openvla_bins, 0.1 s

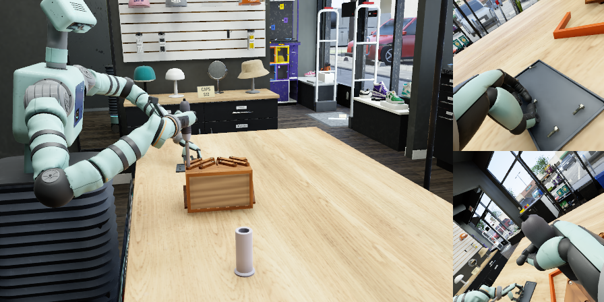R -135 -116 1341, -24 -26 93, 97 -7 23, 0, tips 11 47 97, 17 25 96, 5 35 64. L -142 61 1810, 0 100 -8, -100 1 8, 0, tips 14 -30 90, 15 -49 92, 6 -36 62. Base. Camera 543, -3 -96 -27

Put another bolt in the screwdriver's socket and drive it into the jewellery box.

128 128 128 128 128 128 0 128 128 128 128 128 128 128 128 128 128 128 128 128 128 128 0 128 128 128 128 128 128 128 128 128 128 128 128
